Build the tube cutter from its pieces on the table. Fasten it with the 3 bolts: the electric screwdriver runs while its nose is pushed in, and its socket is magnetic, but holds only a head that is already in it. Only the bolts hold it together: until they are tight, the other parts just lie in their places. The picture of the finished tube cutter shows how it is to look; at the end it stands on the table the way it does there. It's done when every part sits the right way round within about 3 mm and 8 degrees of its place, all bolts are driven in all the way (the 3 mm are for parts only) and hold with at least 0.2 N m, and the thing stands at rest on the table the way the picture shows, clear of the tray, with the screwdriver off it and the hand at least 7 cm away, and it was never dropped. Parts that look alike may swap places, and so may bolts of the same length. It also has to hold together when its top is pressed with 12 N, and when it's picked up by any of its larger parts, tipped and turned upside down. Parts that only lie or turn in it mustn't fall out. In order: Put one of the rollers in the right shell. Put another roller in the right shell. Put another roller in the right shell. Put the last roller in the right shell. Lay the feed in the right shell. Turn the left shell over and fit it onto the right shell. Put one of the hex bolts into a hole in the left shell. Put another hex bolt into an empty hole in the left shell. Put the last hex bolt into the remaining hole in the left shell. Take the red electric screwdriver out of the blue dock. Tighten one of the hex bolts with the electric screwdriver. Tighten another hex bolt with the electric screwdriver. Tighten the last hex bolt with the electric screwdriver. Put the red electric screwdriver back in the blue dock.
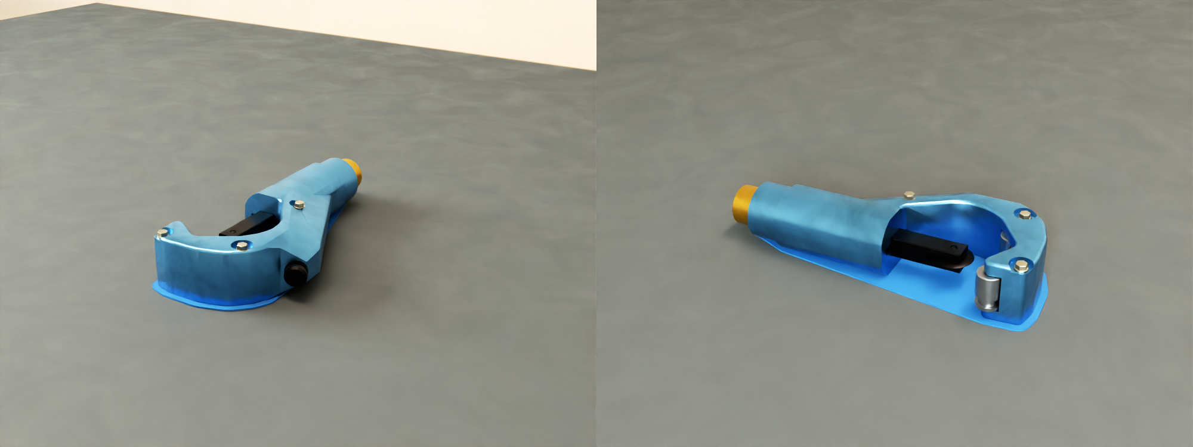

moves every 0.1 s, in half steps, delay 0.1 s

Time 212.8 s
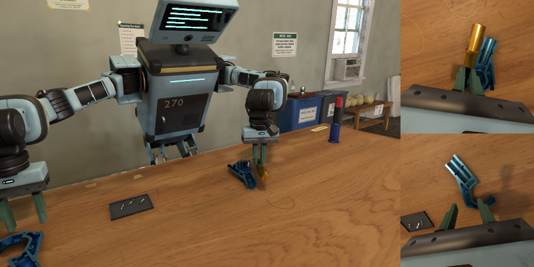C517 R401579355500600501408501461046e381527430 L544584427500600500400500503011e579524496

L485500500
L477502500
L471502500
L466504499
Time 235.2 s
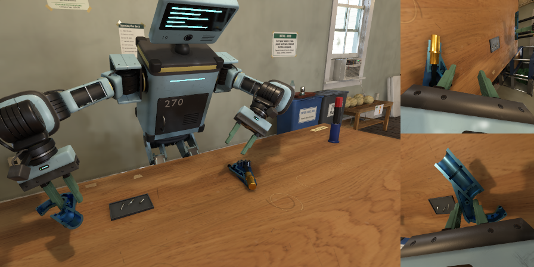C517 R421575370525596513412528461027e375529433 L523566425436569466424437516052e589544513

R578460566518498468500e482502511 L473458499470502556500
R584456570518498466500 L472456497470500558500
R582458573518498466500 L477458498473500553500
R575464571518500466500 L482460501477500544500
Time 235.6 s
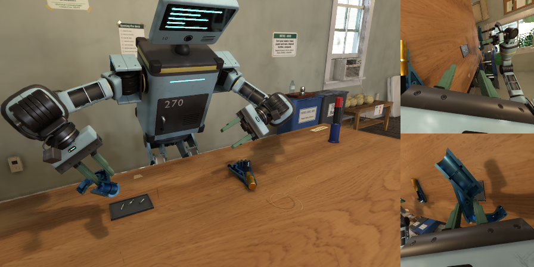C517 R437566385546585525422552465027e371530436 L517557425415529456454417532052e585560521

R575470571517500464500 L486472502482500534500
R577470570517498464500 L490482501489500522500
R581472567517498464500e494516510 L496492499495500512500
R584476564515498465500
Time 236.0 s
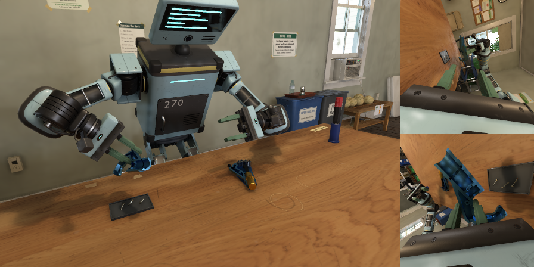C517 R454560400565568535438574472027e368533439 L514551425412502453476413543052e578569524

R584480564516500467500
R585478568517500464500
R580478565517500464500
R573484563517500464500
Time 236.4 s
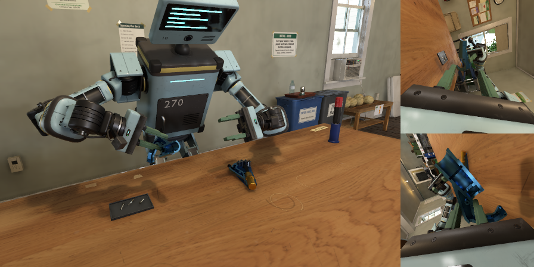C517 R472555414579545542459589481027e369539440 L514550425412499453477413544052e577570524

R571486562516500467500e519544507
R574488567515500465500
R571492562514500467500
R562500552513500472500
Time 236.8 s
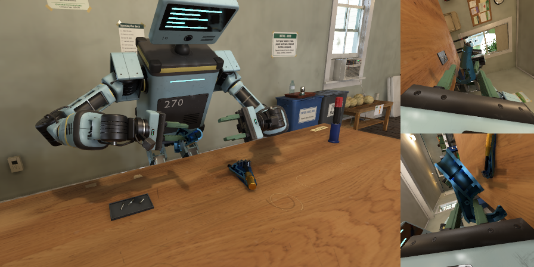C517 R488552428587518546483598492027e374549442 L514550425411499453477413544052e577570524

R545504537511500478500
R530504527506500486500
R514500515504500493500
hold
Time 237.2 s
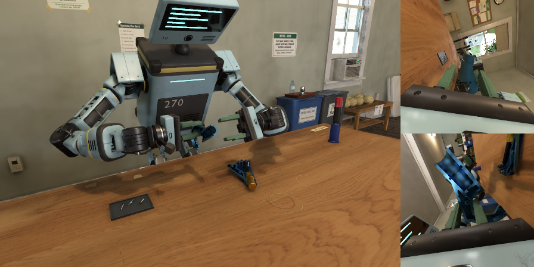C517 R498552437588500547500600500027e380560445 L514550425411500453477413544052e577570524

hold
R500500500
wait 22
L495500497
L491500496
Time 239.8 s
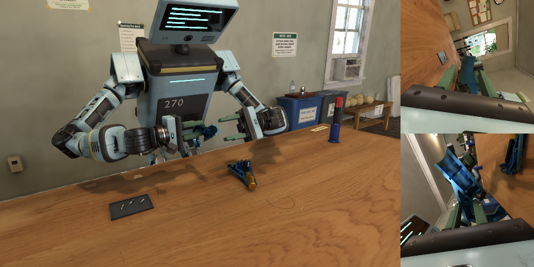C517 R499552437588499547501600500027e381561445 L514550425411500453477413544052e577570524

L488500495
L484500494
L481498491
L480498489
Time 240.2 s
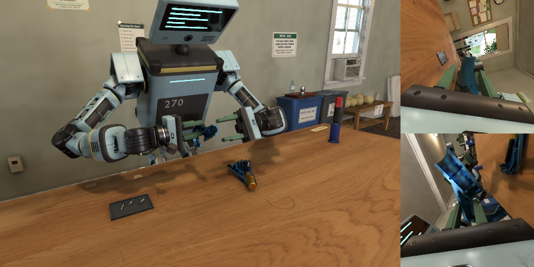C517 R499552437588499547501600500027e381561445 L512550424412500453477413544052e576570522

L480500489
L481500491
L483500492
L485500492
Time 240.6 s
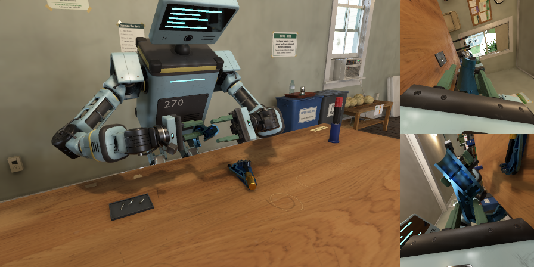C517 R499552437588499547501600500027e381561445 L507550421411499454477413544052e574570519

L488500493
L490500494
L493500498
L496500499
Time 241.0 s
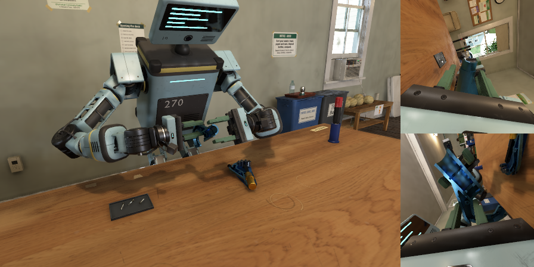C517 R499552437588499547501600500027e381561445 L505550420411500453477413544052e572570518

hold
L498500501500500500460
L500500500500500500460
L500500500500500500460
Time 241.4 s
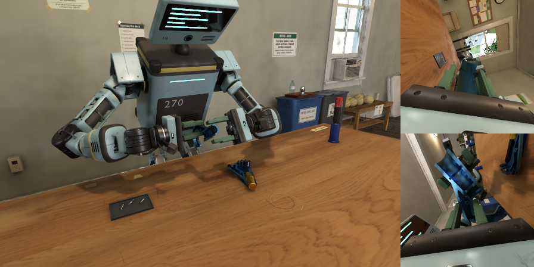C517 R499552437588499547501600500027e381561445 L504550420411500453477413544044e572570517

L500500500500500500464
hold
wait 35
R500500500500500500519
Re498494499
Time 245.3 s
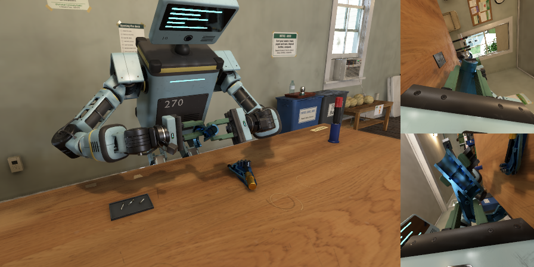C517 R499552437588499547501600501027e381561445 L504550420411499454478413544035e572570517

hold
R500500500
hold
R498500499
R493500496
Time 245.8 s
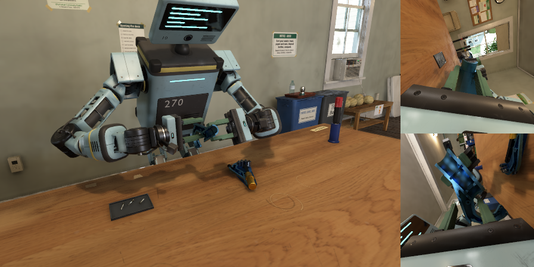C517 R499552438588499547501600501046e381560445 L504550420411500454477413544035e572569517

R485500490
R475500486
R468504480499500502500 L502504499503500495500
R462508473498500509466 L504508499506500490500
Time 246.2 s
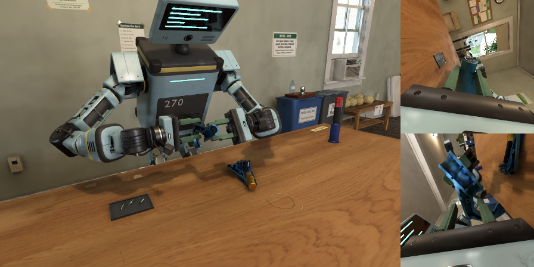C517 R495552436588499547501600500046e379559446 L504550420411499454477413544035e572569517

R456514467497500519500 L507518496511500480500
R453520463495502528500 L511526493519500470500
R452532459492502539500 L516534491522500459500
R448542454490502548500 L521540492526500451500
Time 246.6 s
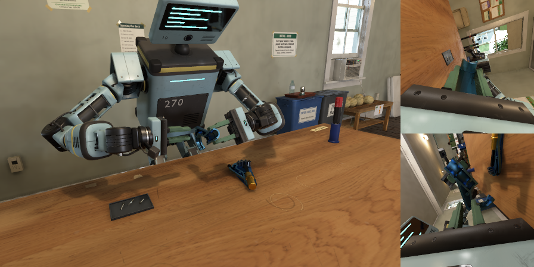C517 R486555429588512546488599498013e373553445 L505554419413516454465414537035e577563515

R442544447490506555500e482436480 L523544492529500446500
R437544445489508559500 L522546490529500446500
R440542446487508558500 L523544492529500446500
R444540447486510554500 L527544493530500444500
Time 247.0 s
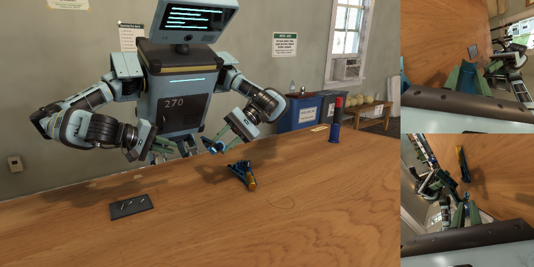C517 R476563419580543542455589493012e369540441 L509562417424551460438425523035e582547507

R443538445486512554500 L529542494532500442500
R443536445486512554500 L528540495530500444500
R442534447485514552500 L528536496528500445500
R443534449483514550500 L528536496527500447500
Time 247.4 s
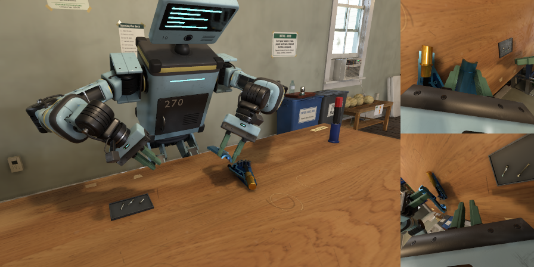C517 R461572406555579529420559490012e371535438 L515573415457587478410458509035e575533495

R441534450480514549500 L524530498525498454500
R440532446480516549500 L520526497522500459500
R445528449481516545500 L514518498517500471500
R452524455482514540500 L509510502511500480500
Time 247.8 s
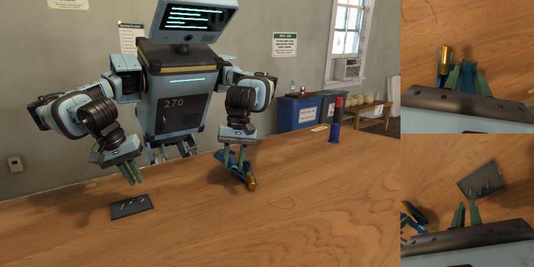C517 R450579396529595514405530494012e374532435 L520579415487599493401487503035e561525486

R466518468486510531500e517492487 L504504501
R480510479491506519500 L502502501501500498500
R489504489494502510500
L498498501
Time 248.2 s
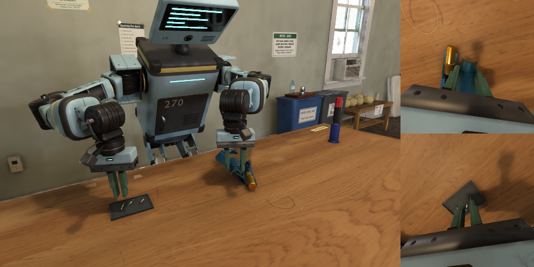C517 R440583387502600501400502502012e378531432 L522582415500600500400500503035e556524484

hold
hold
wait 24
L502498499
L506500500
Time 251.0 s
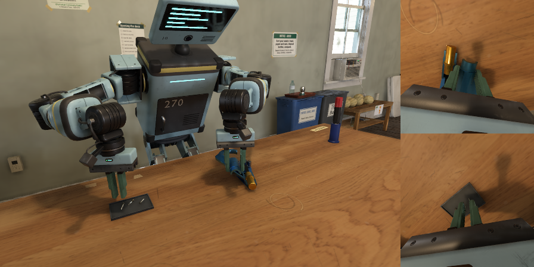C517 R440583387501600500400501502012e378531432 L522582415500600500400500503035e556524484

L513500501
L524500504
L532502504
L538506502
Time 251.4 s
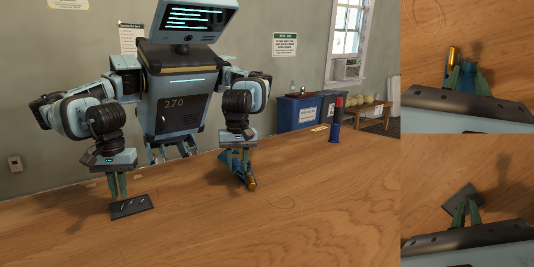C517 R440583387501600500400501502012e378531432 L525582415500600500400500503035e558524485

L537510500501498502500
L534510501
L523510502
L515512500
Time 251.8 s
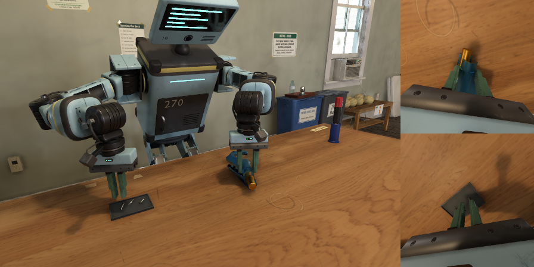C517 R440583387501600500400501502012e378531432 L533584415499600500400499502035e563525487

L508514500
L504514499
L500510500
hold
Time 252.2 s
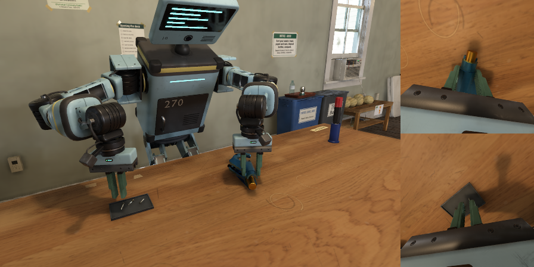C517 R440583387501600500400501502012e378531432 L535586415499600499400499502035e563526487

L499502502
hold
hold
hold
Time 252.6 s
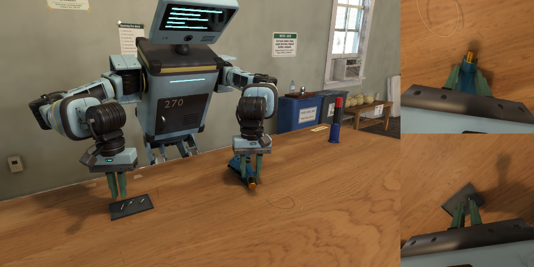C517 R440583387501600500400501502012e378531432 L535588415499600499400499502035e563527487

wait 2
L498500501
L496502501
hold
L498502501
L499504498
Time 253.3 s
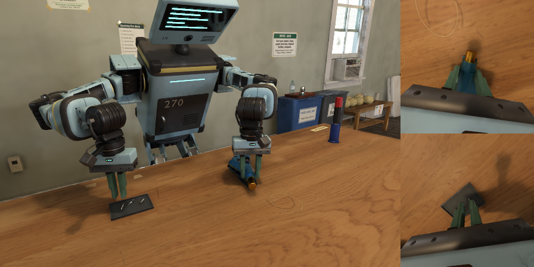C517 R440583387501600500400501502012e378531432 L534588415499600499400499502035e563527487

L499504498
L499504498
L499504498
L499506498
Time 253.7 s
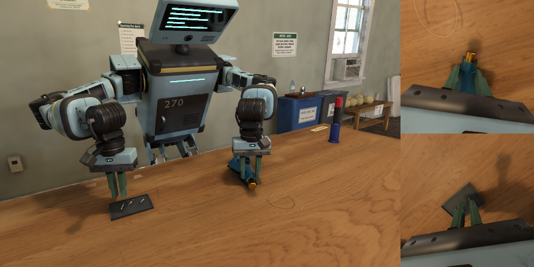C517 R440583387501600500400501502012e378531432 L534589415499600500400499502035e562527487

hold
L499504498
L499504496
hold
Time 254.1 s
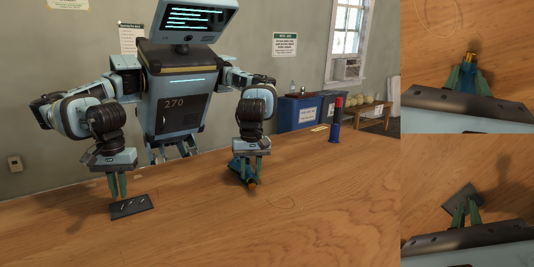C517 R440583387501600500400501502012e378531432 L534589415499600500400499502035e562527487

L499504496
hold
L501502496
hold
L501504496
L499504496
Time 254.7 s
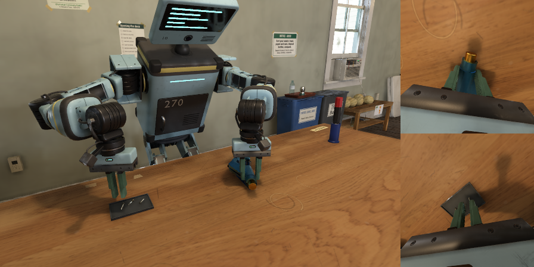C517 R440583387501600500400501502012e378531432 L534589414499600500400499502035e561528486

hold
L498504499
L496504499
hold
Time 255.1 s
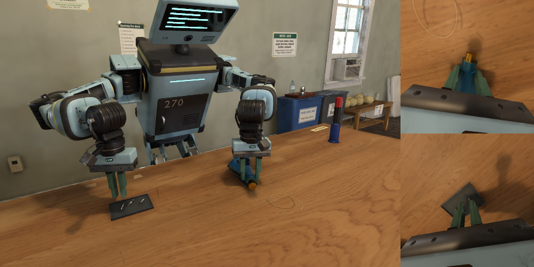C517 R440583387501600500400501502012e378531432 L534590415499600500400499502035e561528486

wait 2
L500504500
L502504499
L504504499
L506504498
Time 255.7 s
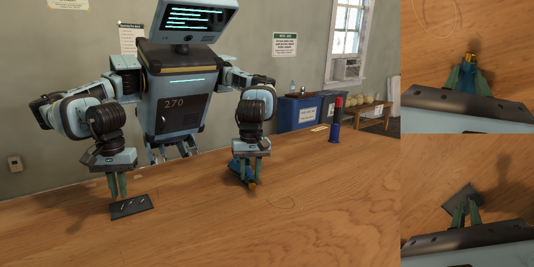C517 R440583387501600500400501502012e378531432 L534590415499600500400499502035e561528487

hold
L504504499
L500504500
hold
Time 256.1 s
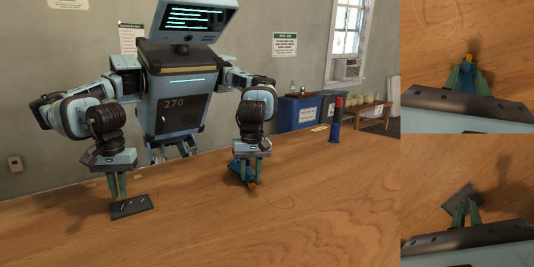C517 R440583387501600500400501502012e378531432 L535590415499600500400499502035e562528487

L498502501
L498504501
hold
L499504498
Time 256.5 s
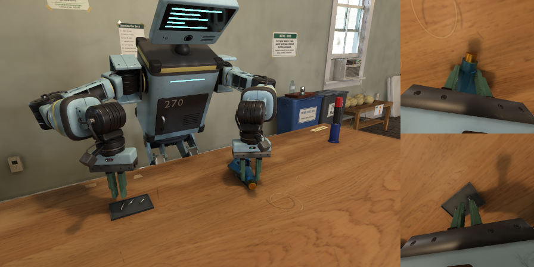C517 R440583387501600500400501502012e378531432 L534591415499600500400499502035e562528487

hold
hold
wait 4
L500504500501500502514
L499504498501500502511
